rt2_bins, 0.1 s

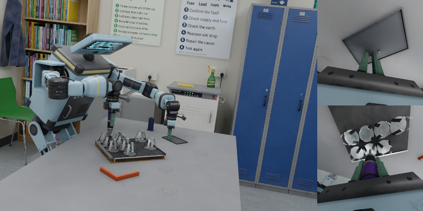R 444 -175 161, 0 0 -100, 81 -58 0, 33. L 591 283 15, 0 0 -100, 48 -87 -1, 13. Base. Camera 1483 -1686 649, -44 88 -20, 88 47 11

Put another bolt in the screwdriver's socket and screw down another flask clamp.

0 128 128 128 128 128 128 255 128 128 128 128 128 128 224 128 128 128
